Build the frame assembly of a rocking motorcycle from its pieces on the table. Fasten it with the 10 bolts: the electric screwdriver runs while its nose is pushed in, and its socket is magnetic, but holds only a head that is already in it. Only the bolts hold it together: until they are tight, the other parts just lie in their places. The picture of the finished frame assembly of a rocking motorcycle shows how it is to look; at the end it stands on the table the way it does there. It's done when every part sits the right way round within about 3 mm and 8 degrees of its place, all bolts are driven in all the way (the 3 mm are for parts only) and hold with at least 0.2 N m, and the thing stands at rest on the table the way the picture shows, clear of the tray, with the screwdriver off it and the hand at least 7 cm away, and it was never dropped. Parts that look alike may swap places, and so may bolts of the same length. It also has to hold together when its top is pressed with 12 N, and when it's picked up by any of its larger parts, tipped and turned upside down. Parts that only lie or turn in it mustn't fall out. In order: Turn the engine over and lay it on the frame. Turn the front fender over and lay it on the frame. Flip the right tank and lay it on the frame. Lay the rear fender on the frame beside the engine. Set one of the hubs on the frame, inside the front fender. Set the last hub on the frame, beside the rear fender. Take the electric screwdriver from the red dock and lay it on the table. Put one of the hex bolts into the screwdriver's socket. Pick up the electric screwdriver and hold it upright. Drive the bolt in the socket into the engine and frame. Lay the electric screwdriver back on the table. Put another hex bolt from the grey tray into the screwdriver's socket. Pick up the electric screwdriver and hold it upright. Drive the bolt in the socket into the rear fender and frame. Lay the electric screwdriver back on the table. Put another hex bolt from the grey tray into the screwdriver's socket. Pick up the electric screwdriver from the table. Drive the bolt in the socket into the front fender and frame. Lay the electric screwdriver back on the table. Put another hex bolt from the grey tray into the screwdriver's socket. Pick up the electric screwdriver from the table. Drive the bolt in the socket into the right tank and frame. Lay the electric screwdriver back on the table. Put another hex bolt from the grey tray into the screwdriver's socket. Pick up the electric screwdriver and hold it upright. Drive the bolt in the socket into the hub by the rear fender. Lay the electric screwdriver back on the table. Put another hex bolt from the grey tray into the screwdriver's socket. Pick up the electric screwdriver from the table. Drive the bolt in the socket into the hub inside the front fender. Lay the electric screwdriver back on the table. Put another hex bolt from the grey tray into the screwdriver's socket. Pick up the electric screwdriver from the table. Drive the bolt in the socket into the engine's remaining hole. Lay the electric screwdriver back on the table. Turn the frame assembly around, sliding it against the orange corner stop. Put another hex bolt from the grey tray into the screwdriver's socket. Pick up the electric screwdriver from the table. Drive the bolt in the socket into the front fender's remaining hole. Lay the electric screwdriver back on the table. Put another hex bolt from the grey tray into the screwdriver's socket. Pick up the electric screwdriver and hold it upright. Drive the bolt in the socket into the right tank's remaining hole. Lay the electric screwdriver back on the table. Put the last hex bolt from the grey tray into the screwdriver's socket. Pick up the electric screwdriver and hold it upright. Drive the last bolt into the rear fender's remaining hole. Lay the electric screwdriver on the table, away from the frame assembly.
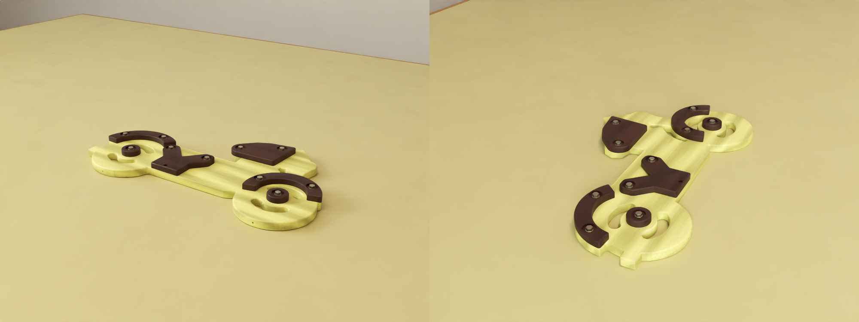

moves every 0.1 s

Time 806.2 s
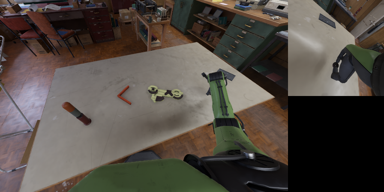C554 R629642362499600495596503526008t518531607i518563607m506545564r490543556e593603284 E495554

R460500513500483501500
R459501512500483501500
R459501511500482501500
R459500510501482501500
R459500509502483501500
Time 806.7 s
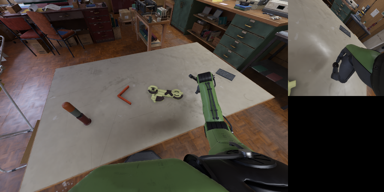C554 R606642367500600495582503558008t518531607i518563607m506545564r490543556e586610283 E495554

R458501507502483501500
R458500506502483501500
R457500505502483500500
R457501504502483500500
R456500502502483500500
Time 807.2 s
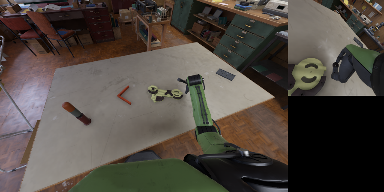C554 R584642369500600499560501580008t518531607i518563607m506545564r490543556e577617280 E495554

R457502501503484501500
R461507500502485501500
R468512500501488501500
R480515500500493501500
R491515500500497501500
